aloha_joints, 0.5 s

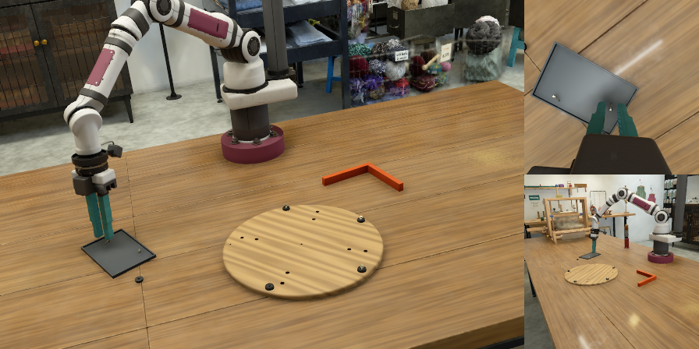R joints 52 54 79 -10 48 -26, 319 -401 31, 9 -6 -99, -66 -75 -1, 17. Camera 1395 -280 634, -88 19 -45, 25 96 -10
[0.912, 0.942, 1.381, -0.173, 0.829, -0.448, 0.21]

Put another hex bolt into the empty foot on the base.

[0.912, 0.960, 1.392, -0.159, 0.796, -0.465, 0.13]
